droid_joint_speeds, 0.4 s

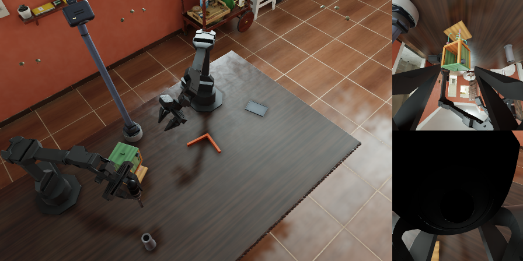R joints 36 0 80 -6 60 9, 465 -199 327, 58 30 -76, 47 -88 1, 36. L joints 52 -9 106 43 53 117, 233 74 268, -9 -76 -64, 99 -12 -1, 53. Camera 941 -272 1317, -46 34 -82, 63 77 -3

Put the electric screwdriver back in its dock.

[-0.39, 0.28, -0.11, 0.07, -0.16, -0.09, 0.52, 0.00, -0.01, 0.02, 0.00, -0.01, 0.00, 0.23]
